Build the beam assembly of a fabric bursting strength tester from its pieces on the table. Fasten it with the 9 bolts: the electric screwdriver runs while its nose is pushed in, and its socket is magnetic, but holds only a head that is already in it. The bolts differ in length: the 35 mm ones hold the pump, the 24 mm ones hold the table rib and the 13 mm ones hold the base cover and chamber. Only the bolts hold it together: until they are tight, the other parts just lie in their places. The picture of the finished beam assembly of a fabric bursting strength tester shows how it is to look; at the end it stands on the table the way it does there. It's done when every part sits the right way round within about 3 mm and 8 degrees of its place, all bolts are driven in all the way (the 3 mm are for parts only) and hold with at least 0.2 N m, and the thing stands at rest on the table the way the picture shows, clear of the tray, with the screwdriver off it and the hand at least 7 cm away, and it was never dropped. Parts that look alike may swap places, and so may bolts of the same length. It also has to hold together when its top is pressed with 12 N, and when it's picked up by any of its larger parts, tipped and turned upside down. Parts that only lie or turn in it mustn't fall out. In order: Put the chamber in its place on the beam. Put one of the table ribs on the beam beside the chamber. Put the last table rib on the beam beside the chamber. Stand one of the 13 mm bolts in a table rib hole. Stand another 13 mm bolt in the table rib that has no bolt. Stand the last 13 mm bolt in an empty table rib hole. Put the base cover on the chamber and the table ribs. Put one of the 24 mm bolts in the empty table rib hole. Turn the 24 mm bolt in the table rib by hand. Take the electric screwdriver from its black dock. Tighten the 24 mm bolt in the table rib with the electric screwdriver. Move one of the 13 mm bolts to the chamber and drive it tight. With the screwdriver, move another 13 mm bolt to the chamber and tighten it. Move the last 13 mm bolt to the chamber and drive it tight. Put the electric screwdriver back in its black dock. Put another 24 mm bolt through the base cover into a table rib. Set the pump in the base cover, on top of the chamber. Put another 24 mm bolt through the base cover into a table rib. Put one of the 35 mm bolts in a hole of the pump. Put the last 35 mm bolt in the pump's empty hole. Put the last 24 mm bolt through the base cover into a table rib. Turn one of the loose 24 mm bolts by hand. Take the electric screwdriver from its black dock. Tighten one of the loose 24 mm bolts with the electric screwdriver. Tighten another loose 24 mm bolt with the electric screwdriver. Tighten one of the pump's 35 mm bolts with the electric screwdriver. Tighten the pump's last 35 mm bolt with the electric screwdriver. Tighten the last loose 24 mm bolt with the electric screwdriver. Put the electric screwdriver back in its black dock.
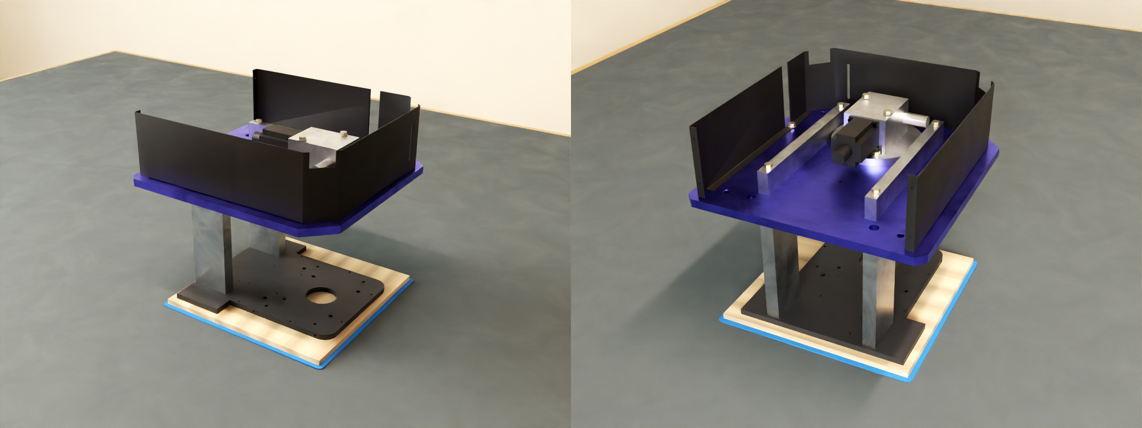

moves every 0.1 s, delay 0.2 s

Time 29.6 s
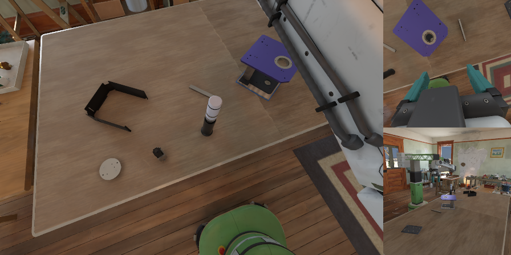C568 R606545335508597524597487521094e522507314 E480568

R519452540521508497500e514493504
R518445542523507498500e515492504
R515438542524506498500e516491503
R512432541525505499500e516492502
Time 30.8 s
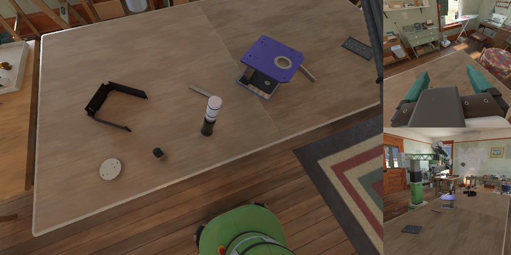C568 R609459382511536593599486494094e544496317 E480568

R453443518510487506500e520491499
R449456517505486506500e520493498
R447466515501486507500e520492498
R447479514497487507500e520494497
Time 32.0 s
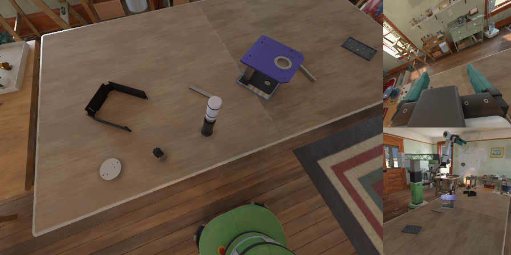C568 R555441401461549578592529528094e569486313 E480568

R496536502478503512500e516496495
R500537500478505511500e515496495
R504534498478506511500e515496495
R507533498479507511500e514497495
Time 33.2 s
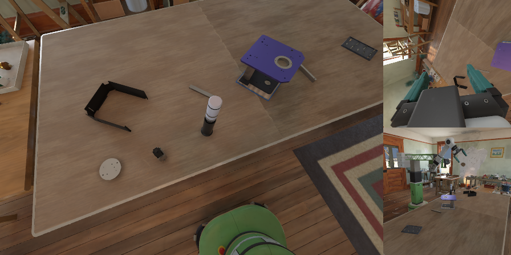C568 R561477399446575538566566464094e584483307 E480568

R506506497494503504500
R503504498497502502500
R502502499
R501500499499501500500
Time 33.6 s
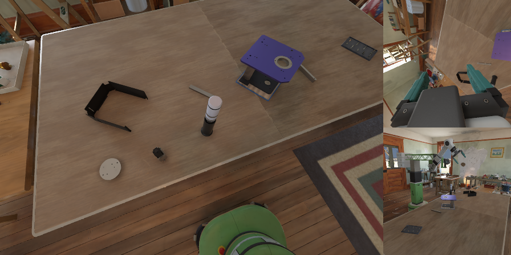C568 R563481398444575534560566455094e586483307 E480568

hold
hold
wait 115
R500500500500500500496e503498498
R496501497
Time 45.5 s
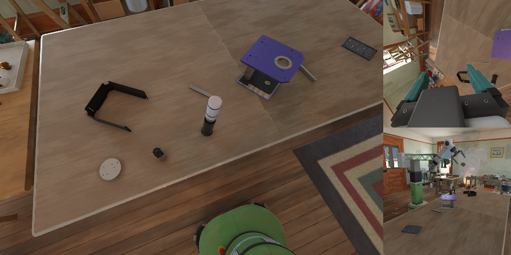C568 R563481398444576533560565454094e586483307 E480568

R490503492
R481507485500499499506
R473509477501498499500
R466511470501496497500
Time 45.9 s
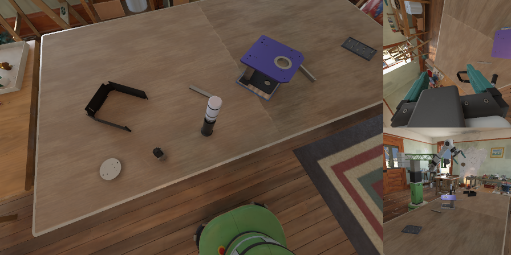C568 R560482396444576534560565454092e593489306 E480568

R461512467501495495500e516520497
R458512466501494494500
R458512467501493493500
R459512469500492492500
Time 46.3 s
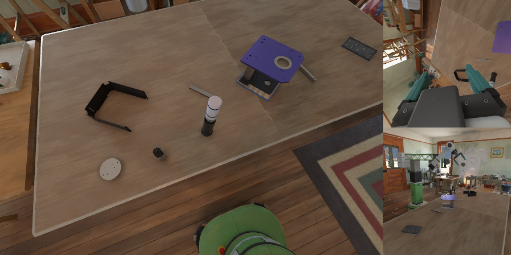C568 R545487383447578532566562458090e601499305 E480568

R459512469500492492500e493500504
R459511468500492493500
R458509467501492493500
R458510467501492492500e490489503
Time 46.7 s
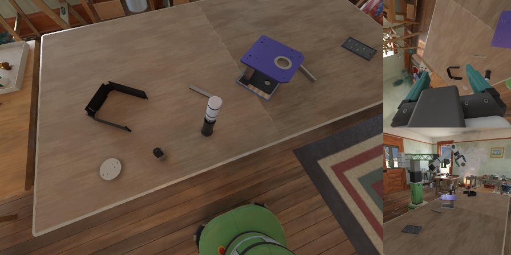C568 R528492370453584528577554466090e598500306 E480568

R461512466500492492500e494481498
R462513466500492493500
R460515467500492493500e482491506
R458515467500492493500
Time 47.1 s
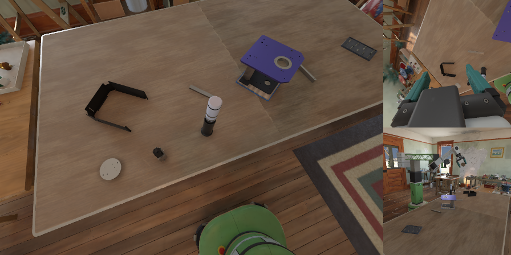C568 R508498354461589523587544478090e594495307 E480568

R457513466500492493500
R459512465499492493500
R462510463499491494500e470489506
R464510464499491494500
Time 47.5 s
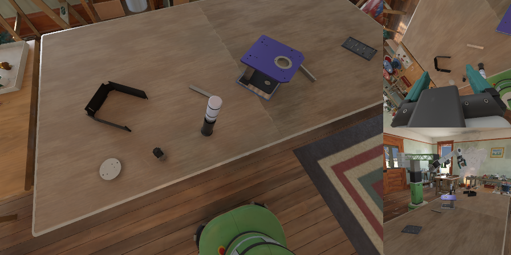C568 R492503341467593520593535487090e582492311 E480568

R464511465499492494500
R464511466499492493500
R464510465499491493500
R464511463499491494500e460490501
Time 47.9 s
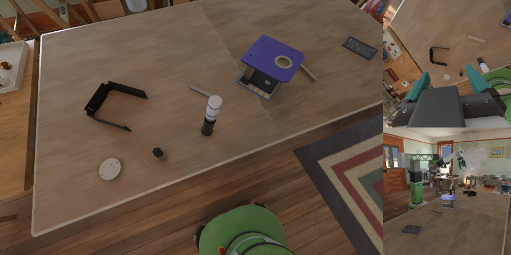C568 R474508324476596514597525500090e568487313 E480568

R463512461499491494500
R463513460498492494500
R463513460498492494500
R466513461498491495500
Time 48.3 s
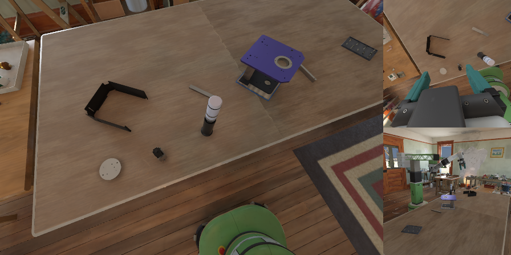C568 R460513310483598510598516511090e549484313 E480568

R469514460498491495500e458499492
R470513459497491495500
R470511456497491495500
R470511457498491495500
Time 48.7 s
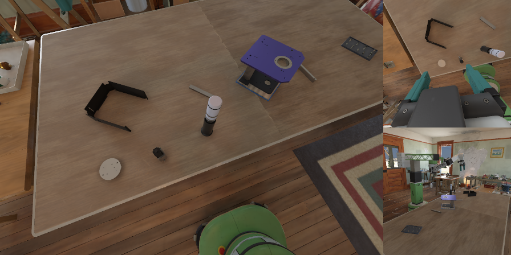C568 R446519292490599506597508523090e530484310 E480568

R470513460498492495500
R471516461498494496500e460504482
R473520461498495497500
R480529467
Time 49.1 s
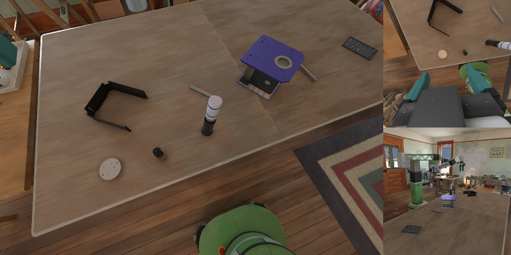C568 R433525275498600501594502535090e511485303 E480568

R487541477499499500500
R495549488e492524504
R499553495
R501553499
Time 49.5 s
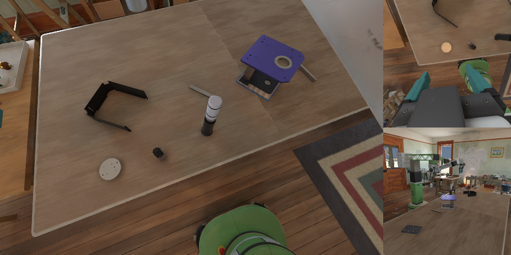C568 R425539262500600499592500538090e502493301 E480568

R501551501
R501551501
R500553501
R499553500
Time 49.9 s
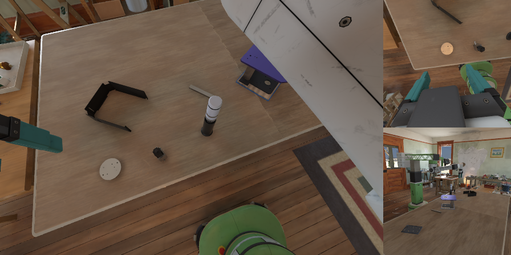C568 R426565262500600499592500538090e502507304 E480568

R499549498
R499539498
R500528499
R500516499
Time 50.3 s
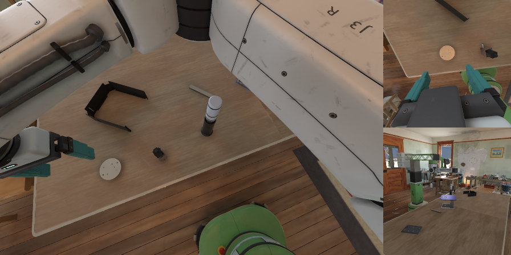C568 R425584261500600499592500538090e501520304 E480568

R499508500
R499504499
R500502499
R500501500
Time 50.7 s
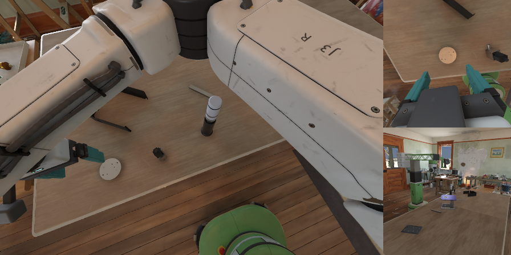C568 R425591261500600499592501538090e500523303 E480568

hold
hold
hold
hold
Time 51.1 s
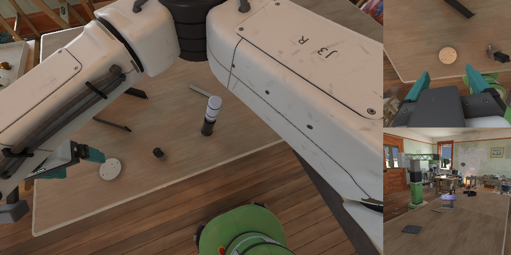C568 R425591261500600499592501538090e500524303 E480568

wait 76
R501502500
R501506500
R501516501e499505499
R501528501
R502538500501499500500
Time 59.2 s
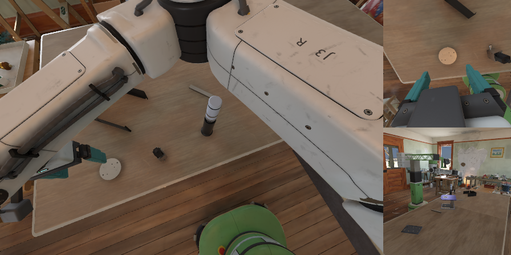C568 R425595262500600499592501538090e500525303 E480568

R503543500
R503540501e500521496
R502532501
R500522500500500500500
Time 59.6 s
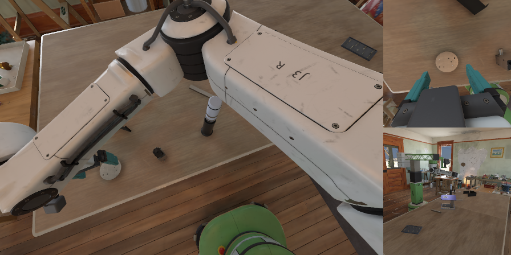C568 R426612262500600500592500539090e500535302 E480568

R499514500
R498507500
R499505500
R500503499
